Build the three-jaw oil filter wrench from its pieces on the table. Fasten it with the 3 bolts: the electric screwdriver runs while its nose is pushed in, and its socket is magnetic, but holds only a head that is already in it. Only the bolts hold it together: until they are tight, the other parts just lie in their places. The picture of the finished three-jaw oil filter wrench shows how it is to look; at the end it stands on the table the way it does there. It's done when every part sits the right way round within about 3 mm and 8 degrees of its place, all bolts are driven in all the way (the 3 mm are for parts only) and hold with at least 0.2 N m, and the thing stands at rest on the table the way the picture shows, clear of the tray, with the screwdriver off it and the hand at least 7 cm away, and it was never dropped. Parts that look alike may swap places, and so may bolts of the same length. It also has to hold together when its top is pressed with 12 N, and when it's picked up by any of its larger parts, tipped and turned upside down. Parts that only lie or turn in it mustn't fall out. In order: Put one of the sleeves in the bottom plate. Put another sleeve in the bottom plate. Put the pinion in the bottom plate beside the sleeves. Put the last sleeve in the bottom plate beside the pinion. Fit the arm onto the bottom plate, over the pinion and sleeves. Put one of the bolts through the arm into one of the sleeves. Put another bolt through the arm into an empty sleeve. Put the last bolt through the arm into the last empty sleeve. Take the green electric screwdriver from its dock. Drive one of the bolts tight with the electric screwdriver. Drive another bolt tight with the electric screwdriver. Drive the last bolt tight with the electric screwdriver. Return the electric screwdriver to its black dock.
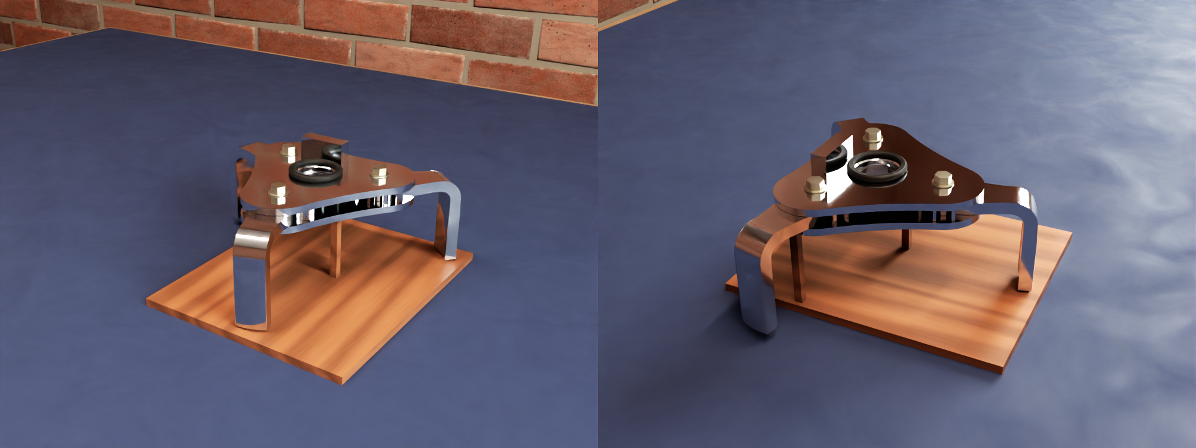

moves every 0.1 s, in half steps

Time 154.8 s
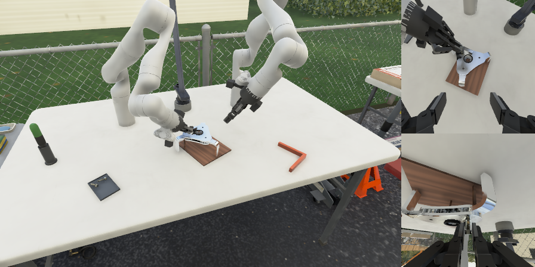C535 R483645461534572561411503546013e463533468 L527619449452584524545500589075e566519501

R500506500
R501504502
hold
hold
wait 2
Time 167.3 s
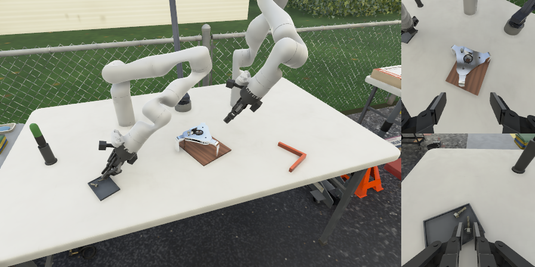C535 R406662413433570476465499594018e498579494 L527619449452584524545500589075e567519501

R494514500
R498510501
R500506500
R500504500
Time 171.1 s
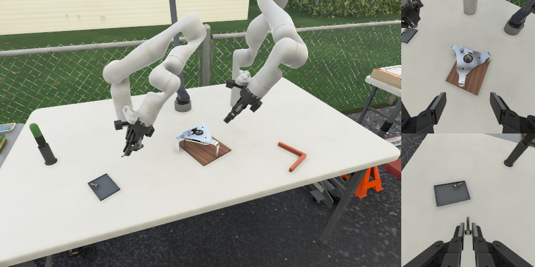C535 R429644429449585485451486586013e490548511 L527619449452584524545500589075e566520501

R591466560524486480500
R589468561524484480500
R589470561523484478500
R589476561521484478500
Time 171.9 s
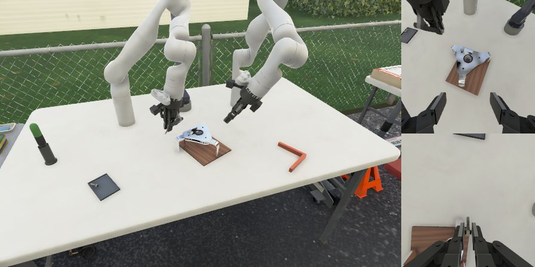C535 R466634454480598504427482566013e474526522 L527619449452584524545500589075e566519501

R591494560517482474500e474476506
R589496559516482474500
R588498557513482473500
R585502556513484473500
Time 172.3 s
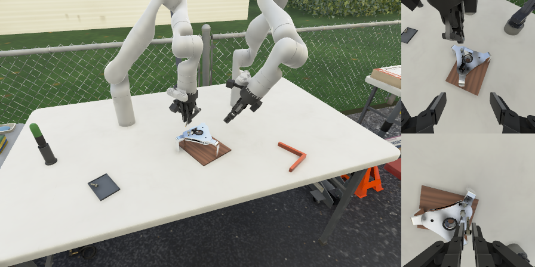C535 R485633466497599514416490554013e469521524 L527619449452584524545500589075e566519501

R575508552512486476500
R562514542510488481500e500500500
R544520530507492484500
R525526520
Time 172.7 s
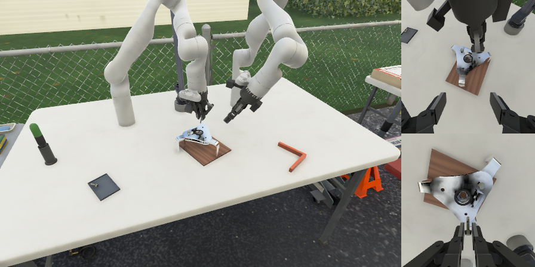C535 R499635476509597521411498545013e468521524 L527619449452584524545500589075e566519501

R510524509502500495500
R503518503501500497500
R500510500
hold
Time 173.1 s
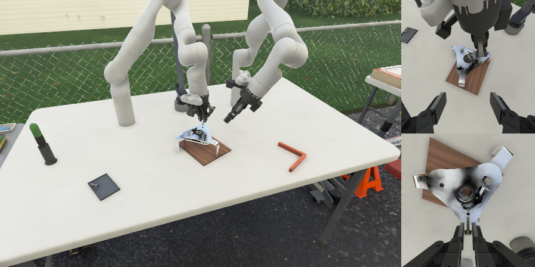C535 R500639477511597522411500545013e469522523 L527619449452584524545500589075e567519501

hold
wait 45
R500504500
R499508498501500502500
R499510498
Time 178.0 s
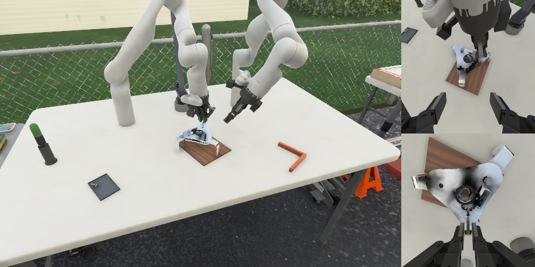C535 R500640477510597522411499545013e470522523 L527619449452584524545500589075e566519501

R499508498
R500506500
R498506501
R501504502
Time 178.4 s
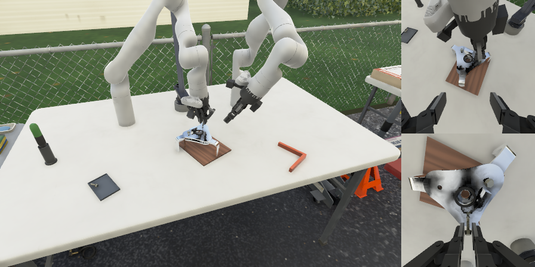C535 R500642477510597522411499545013e471523522 L527619449452584524545500589075e566519501

R501504502
R502502499
hold
R503500497502500499500
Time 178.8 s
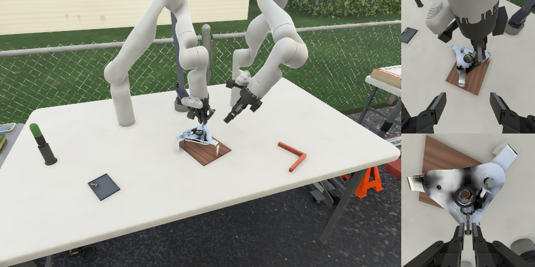C535 R500642477510597522411499545013e471523522 L527619449452584524545500589075e566519501

R501500497504500499500
R499500498507500495500
R497500499510500494500
R497500497518500491500
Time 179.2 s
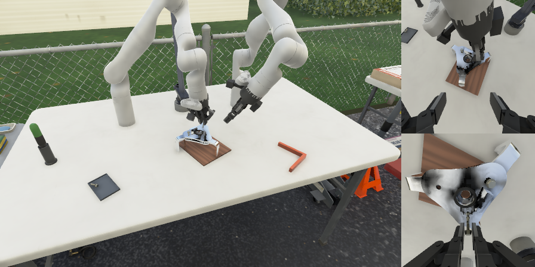C535 R500642476512596526411499545013e471523518 L527619449452584524545500589075e566519501

R497502497523500488500
R496502495525500488500
R497502493523500488500
R497504493520500490500
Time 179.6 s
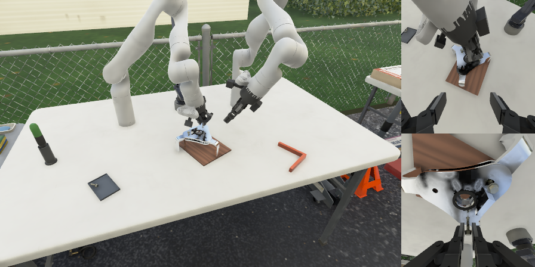C535 R499643475520589542411499545013e472526503 L527619449452584524545500589075e566519501

R498504494518500491500
R496504495514500492500
R496504495512500493500e507518465
R499504496509500494500
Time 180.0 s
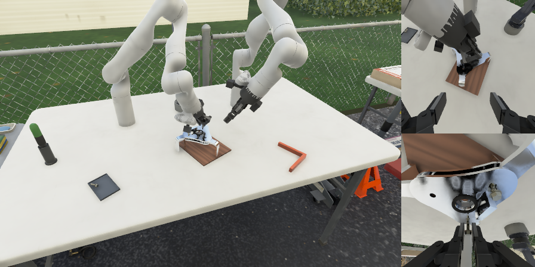C535 R499643474525582551410500544013e473529494 L527619449452584524545500589075e566519501

hold
hold
R500500500
R500502500
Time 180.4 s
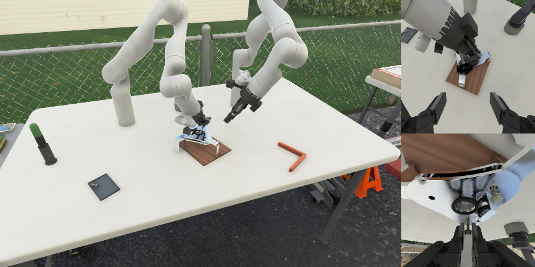C535 R499644474526581553410500544013e473530492 L527619449452584524545500589075e566519501

R500504500
R500506500
R500506500
hold
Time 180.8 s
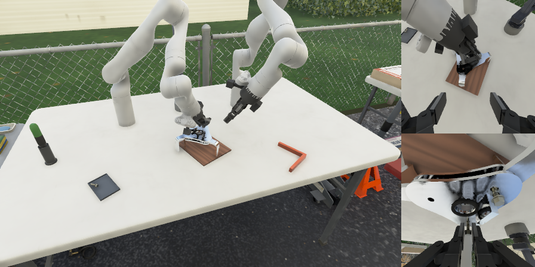C535 R499645474526581553410500544013e473531492 L527619449452584524545500589075e566519501

R500502500
hold
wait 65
R500500500500500500514
R500500500500500500508
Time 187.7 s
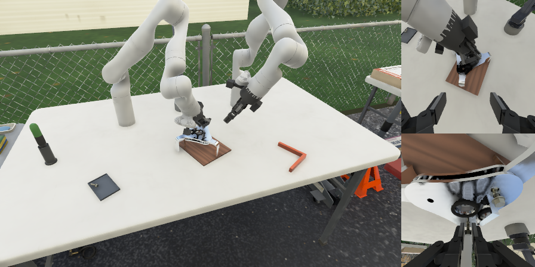C535 R499645474526581553410500544014e474531492 L527619449452584524545500589075e566519501

hold
hold
hold
hold
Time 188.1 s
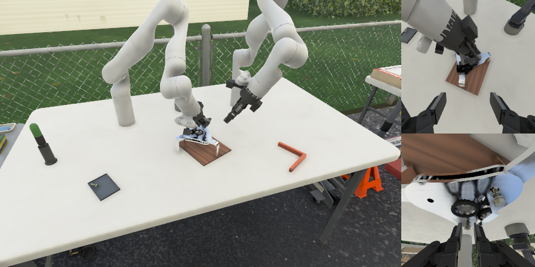C535 R499645474526581553410500544021e474531492 L527619449452584524545500589075e566519501

R500498500
R500496500
R500492500
R500488500
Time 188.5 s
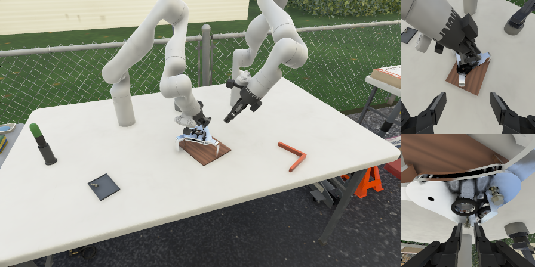C535 R499644474526581553410500544021e473530492 L527619449452584524545500589075e566519501

R497482499501500502500
R497478497501502502500
R490476491500504506500
R478478483501508513500
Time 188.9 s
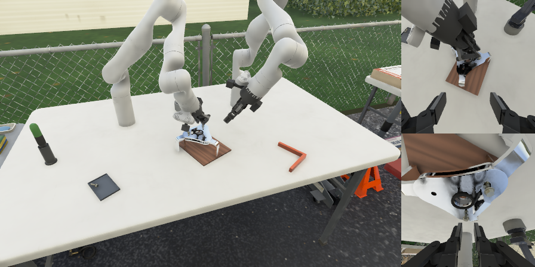C535 R497640473524582552411497546021e471528493 L527619449452584524545500589075e566519501

R463480472501512519509
R447484459500518528500e502504495
R434486449499522535500
R426490446499524539500
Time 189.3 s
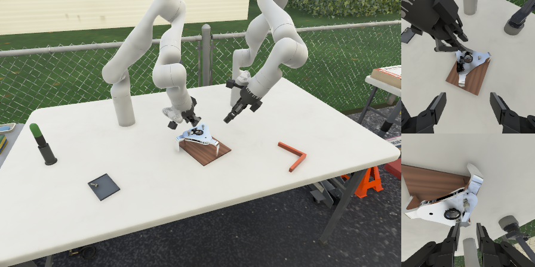C535 R485636464514586549422479558030e471528492 L527619449452584524545500589075e566519501

R421492439496528543500
R419494438494528543500e519528482
R418496436493528542500
R417500434491530542500
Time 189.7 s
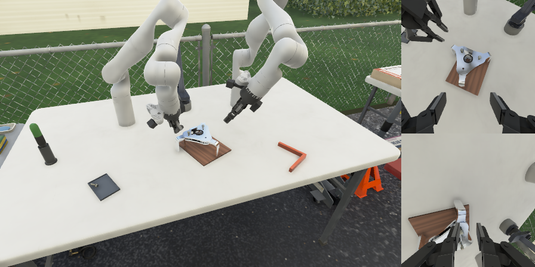C535 R468634451497590544445462574030e473532488 L527619449452584524545500589075e566519501

R417502434489530541500
R418506436488530539500e523546471
R417510434485530538500
R416514437483530539500
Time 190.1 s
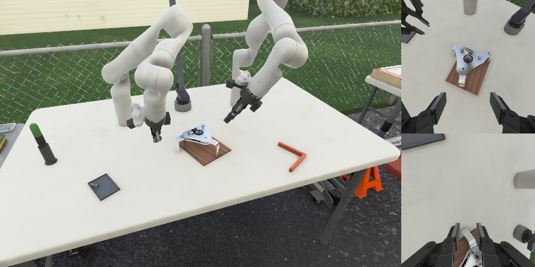C535 R451635438481591538475458587030e477540482 L527619449452584524545500589075e566519501

R415514435481530538500
R415518435478530537500e521560468
R416518437477530535500
R415522439476528536500
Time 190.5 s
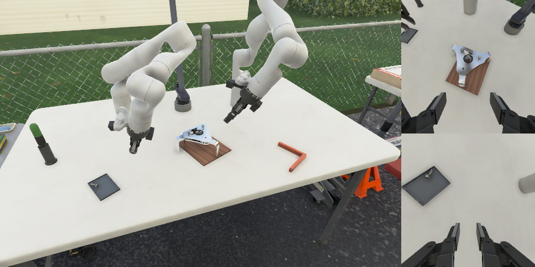C535 R433639424465588531506470595030e481552474 L527619449452584524545500589075e566519501

R414524437473528535500
R418528436472528533500e515574468
R419530438470528532500
R425532442471524529500
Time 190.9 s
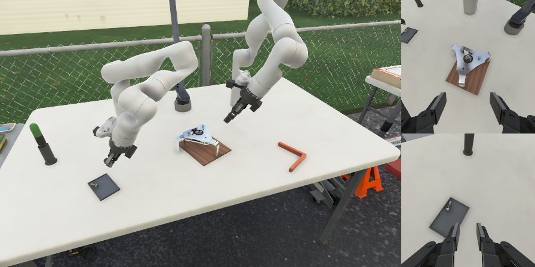C535 R416645411449583522531494595030e483567467 L527619449452584524545500589075e566519501

R434534449473520524500
R449536458477516518500
R465536471484512513500
R478532483490506508500
